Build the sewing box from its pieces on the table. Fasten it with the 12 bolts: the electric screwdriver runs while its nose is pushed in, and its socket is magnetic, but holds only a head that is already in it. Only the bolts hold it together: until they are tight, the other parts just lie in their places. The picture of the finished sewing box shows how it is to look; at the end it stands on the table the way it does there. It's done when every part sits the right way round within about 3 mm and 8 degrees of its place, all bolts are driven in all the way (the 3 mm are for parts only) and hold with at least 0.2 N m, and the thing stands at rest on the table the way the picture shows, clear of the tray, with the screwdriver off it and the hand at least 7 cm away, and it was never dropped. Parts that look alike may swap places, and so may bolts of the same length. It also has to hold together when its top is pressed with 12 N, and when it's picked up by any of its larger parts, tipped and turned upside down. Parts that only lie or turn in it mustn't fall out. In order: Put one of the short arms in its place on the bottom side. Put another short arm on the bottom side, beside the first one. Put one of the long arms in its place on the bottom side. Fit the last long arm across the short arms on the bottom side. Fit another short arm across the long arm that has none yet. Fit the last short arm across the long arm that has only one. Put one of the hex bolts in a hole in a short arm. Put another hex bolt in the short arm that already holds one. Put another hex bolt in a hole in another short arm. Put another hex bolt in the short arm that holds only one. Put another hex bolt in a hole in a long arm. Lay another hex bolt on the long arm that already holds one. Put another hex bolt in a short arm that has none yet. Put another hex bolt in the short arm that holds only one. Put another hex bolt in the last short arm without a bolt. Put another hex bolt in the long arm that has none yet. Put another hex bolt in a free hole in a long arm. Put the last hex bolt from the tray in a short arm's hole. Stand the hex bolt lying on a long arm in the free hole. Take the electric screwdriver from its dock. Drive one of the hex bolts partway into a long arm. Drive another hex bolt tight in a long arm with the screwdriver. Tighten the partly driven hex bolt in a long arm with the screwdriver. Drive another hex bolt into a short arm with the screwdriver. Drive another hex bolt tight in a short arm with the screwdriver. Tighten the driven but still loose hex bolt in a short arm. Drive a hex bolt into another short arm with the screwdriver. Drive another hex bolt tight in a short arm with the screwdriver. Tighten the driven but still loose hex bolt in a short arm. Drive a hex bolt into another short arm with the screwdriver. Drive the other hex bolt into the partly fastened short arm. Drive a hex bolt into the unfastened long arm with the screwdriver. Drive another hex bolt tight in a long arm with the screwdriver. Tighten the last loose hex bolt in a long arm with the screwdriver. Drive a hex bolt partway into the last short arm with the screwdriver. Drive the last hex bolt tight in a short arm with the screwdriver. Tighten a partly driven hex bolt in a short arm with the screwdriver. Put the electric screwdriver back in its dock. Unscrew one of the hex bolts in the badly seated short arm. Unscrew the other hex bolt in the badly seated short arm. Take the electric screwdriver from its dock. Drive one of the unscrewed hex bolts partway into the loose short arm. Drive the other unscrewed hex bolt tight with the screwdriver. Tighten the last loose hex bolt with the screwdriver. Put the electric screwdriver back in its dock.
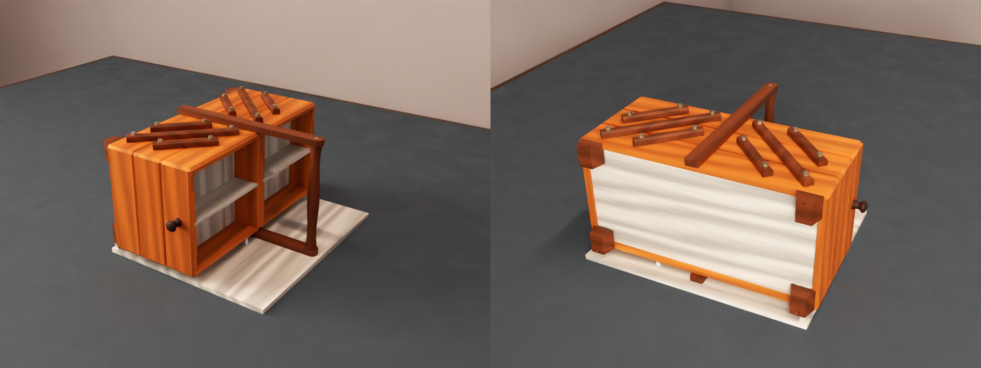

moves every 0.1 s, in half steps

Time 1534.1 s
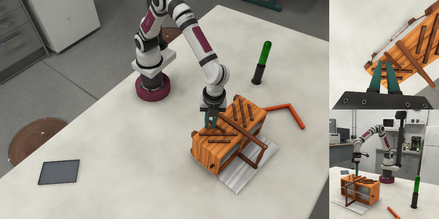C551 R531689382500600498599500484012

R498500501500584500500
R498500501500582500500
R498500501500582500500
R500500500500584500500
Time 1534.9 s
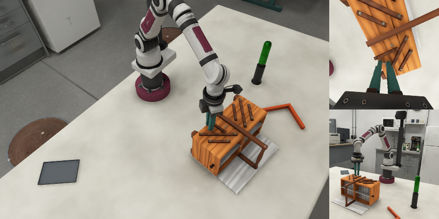C551 R531689381499600499524499403012

R500498500499582498500
R500500500500584500500
R500500500500584500500
R500500500500582500500
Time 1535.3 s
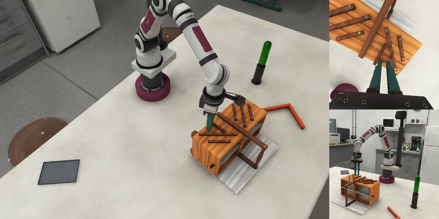C551 R531689381499600500463499407012

R499500498500582500500
R499500498500576500500
R500500500500546500500
hold
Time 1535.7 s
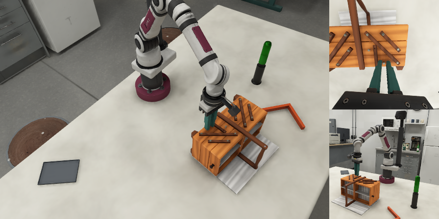C551 R530689381499600500418499443012

hold
hold
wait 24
R500502500
hold
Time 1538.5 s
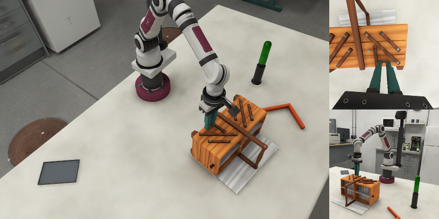C551 R530689381499600500418499443012

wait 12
R498500501
hold
hold
hold
R502498499
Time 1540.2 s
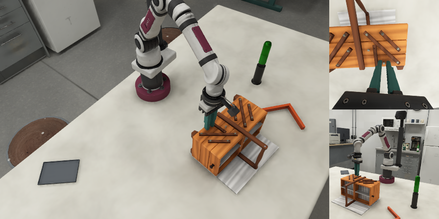C551 R530689381499600500418499443012

hold
hold
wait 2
R500500500500500500494
hold
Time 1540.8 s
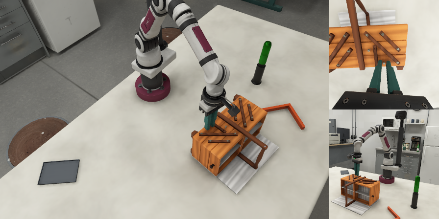C551 R530689381499600500418499443011

hold
R500500500500500500497
hold
hold
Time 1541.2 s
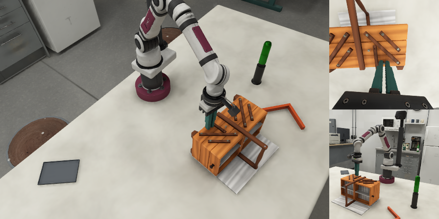C551 R530689381499600500418499443006

hold
hold
hold
hold
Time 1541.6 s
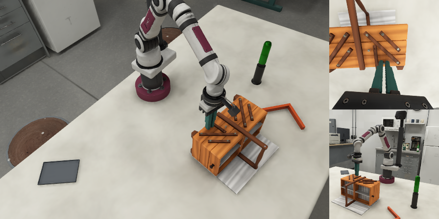C551 R530689381499600500418499443006

hold
R500500500500498500500
R500500500500470500500
R500500500500436500500
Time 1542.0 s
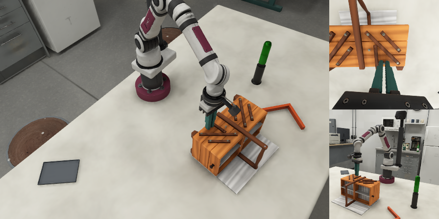C551 R530689381499600500423499436006

R498500501500420500500
R498502501500418500500
R498502501500418500500
R501502502500416500500
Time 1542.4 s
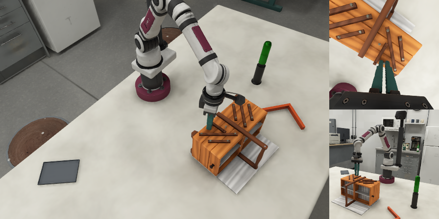C551 R531689381499600499473499404006

R501502502501416502500
R501502502501416502500
R501502502500416500500
R500502500500418500500
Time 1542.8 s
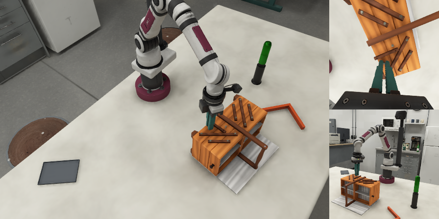C551 R531689381499600498535499406006

R500502500501418502500
R500502500501418502500
R498502501500416500500
R497502500500416500500
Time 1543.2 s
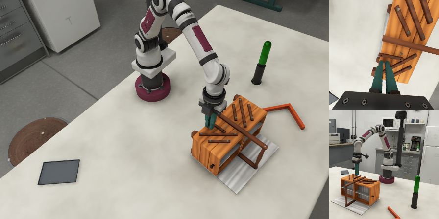C551 R531689382500600498583499444006

R499502498500416500500
R499502498501418502500
R499502498501418502500
R499502498498416501500
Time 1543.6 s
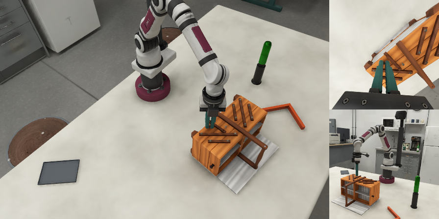C551 R531689382500600499600500502006

R500502500498416501500
R500502500498418501500
R500502500500416500500
R500502500500416500500
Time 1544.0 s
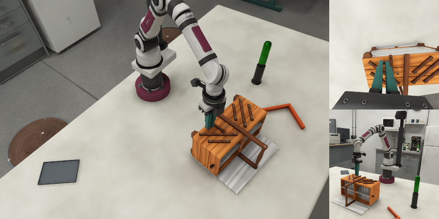C551 R530689382501600499580500560006

R500502500498418501500
R500500500498418501500
R500500500500418500500
R502500499500418500500
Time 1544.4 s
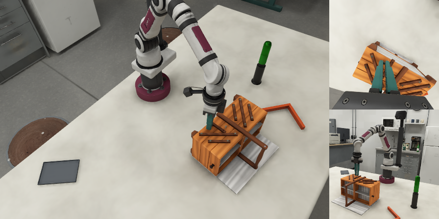C551 R530689382501600499531500595006

R499500498500416500500
R499500498500416500500
R500500500499416498500
R500500500497418500500
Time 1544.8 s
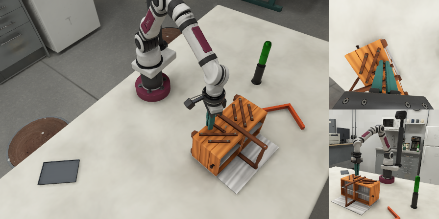C551 R530689382501600501469500595006

R500500500498418501500
R500500500500416500500
R500500500500416500500
R500500500500418500500
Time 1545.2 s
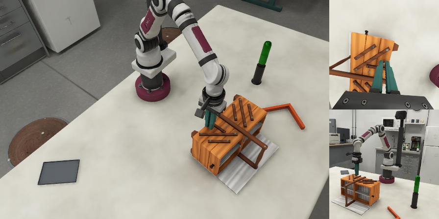C551 R530689381501600501420500559006

R500500500500418500500
R500500500500422500500
R500500500500448500500
R500500500500478500500
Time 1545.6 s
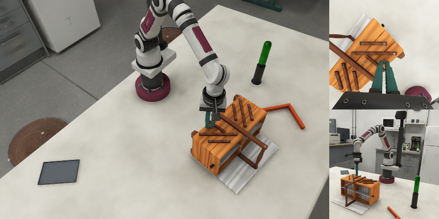C551 R530689381500600501401500511006

hold
hold
hold
R500500500500502500506
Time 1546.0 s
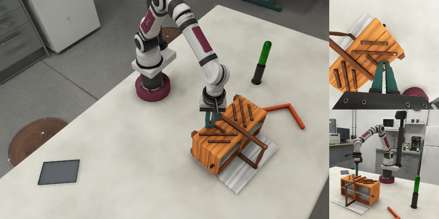C551 R530689381500600501400500509006

hold
hold
hold
hold
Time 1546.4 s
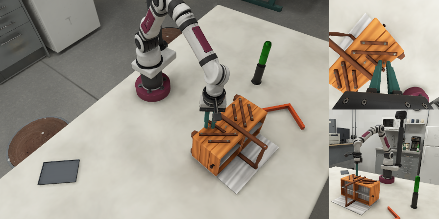C551 R530689381500600501400500510012

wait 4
R500500500500506500500
R500500500500534500500
R500500500500564500500
R500500500500580500500
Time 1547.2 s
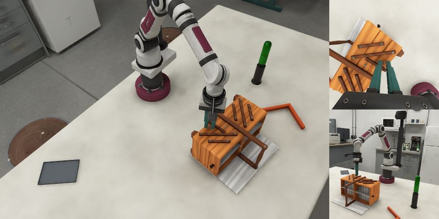C551 R530689381500600501406500533012

R500500500500584500500
R500498500500584500500
R500498500500584500500
R500500500500582500500
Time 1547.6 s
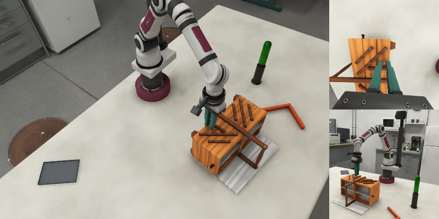C551 R530689381501600500443500582012

R500500500500582500500
R500500500500582500500
R500500500500584500500
R500500500500584500500
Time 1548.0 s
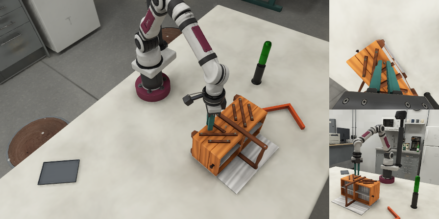C551 R530689382501600499502501600012

R498500501500582500500
R498500501502582499500
R500502500502584499500
R500502500500584500500
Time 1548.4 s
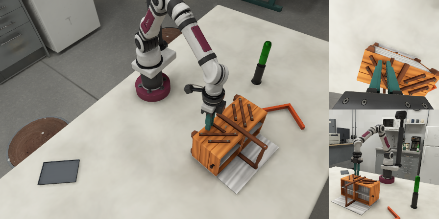C551 R530689382501600499559500580012

R501502502500582500500
R500500500500582500500
R502500499500584500500
R502500499502584499500
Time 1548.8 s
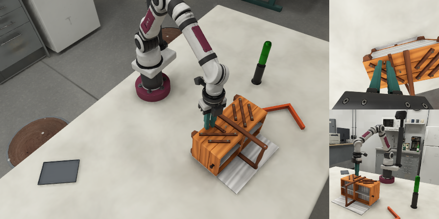C551 R530689382500600498595500531012

R500500500502582499500
R500500500500582500500
R500500500500584500500
R498500501500584500500
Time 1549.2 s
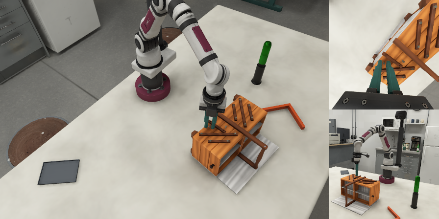C551 R531689382500600498595500470012

R498500501500582500500
R500500500500582500500
R502500499500584500500
R500500500500584500500
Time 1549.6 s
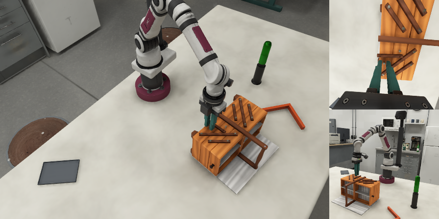C551 R531689382499600499560500420012

R501500502499584498500
R501500502499582498500
R500500500500582500500
R500500500502584499500
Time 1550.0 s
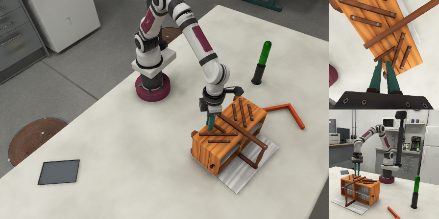C551 R531689381499600499503499400012

R500500500500584500500
R500500500500584500500
R500500500500584500500
R499500498500582500500
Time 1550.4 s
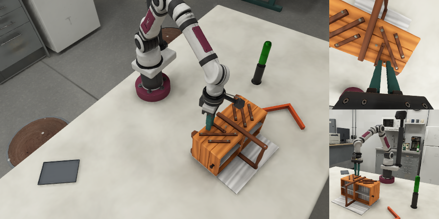C551 R531689381499600500444499417012

R499500498500576500500
R500500500500550500500
hold
hold
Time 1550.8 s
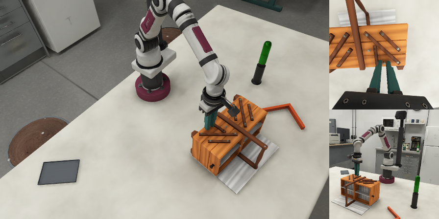C551 R530689381499600501417500444012

hold
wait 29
R499498498
hold
R500500500
